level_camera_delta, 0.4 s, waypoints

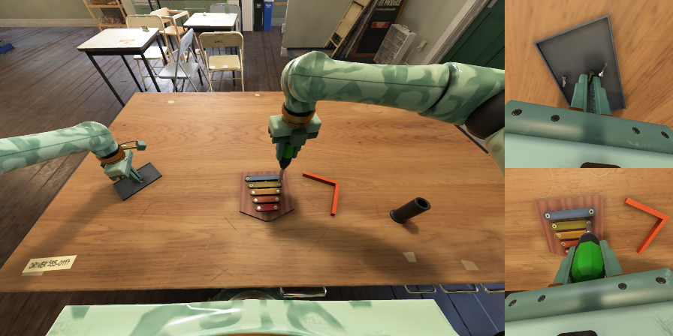R 97 357 318, -1 100 1, 98 0 19, 34. L -434 525 347, 0 100 0, 27 0 -96, 7. Base. Camera 542, 0 80 60, 100 0 0

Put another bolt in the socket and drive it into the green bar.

R498499500500500500466 L500504500500500500501 B500500500
